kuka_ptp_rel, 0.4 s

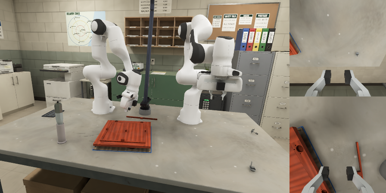R joints 36 -4 32 167 -7 28 -5, 186 -89 91, 1 -21 -98, -98 18 -5, 35. L joints -18 -27 5 152 2 54 -15, 429 450 290, 0 0 -100, 0 100 0, 27. Camera 1290 263 494, -95 -20 -25, -21 98 3

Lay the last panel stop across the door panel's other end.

R: PTP_REL {A1 2.89, A2 5.46, A3 3.11, A4 2.15, A5 -7.28, A6 -3.72, A7 2.51}
R: GRIP(35.2)
